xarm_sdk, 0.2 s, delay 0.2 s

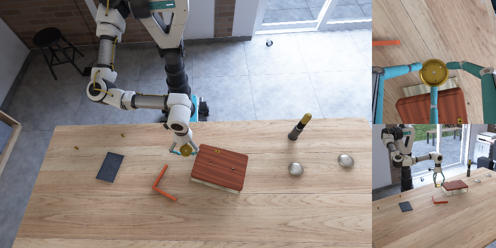R 527 70 839, 0 0 -100, -50 86 0, 57, tips 0 -34 199, 30 17 199, -30 17 199. Base. Camera 937 162 1808, -49 -8 -86, -2 100 -9
arm.set_servo_cartesian([527.1, 70.1, 838.9, -180.0, 0.1, -149.7])
arm.set_gripper_position(275)
arm.move_thumb(0.0, -34.3, 198.5)
arm.move_index(30.1, 17.5, 198.9)
arm.move_middle(-30.3, 17.3, 198.8)
base.move(0.0, 0.0, 0.0)

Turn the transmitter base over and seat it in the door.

arm.set_servo_cartesian([560.3, 129.7, 863.4, -180.0, 0.1, -149.2])
arm.set_gripper_position(202)
arm.move_thumb(0.0, -19.1, 195.6)
arm.move_index(9.0, 4.6, 192.9)
arm.move_middle(-9.3, 5.6, 193.7)
base.move(0.0, 0.1, 0.0)
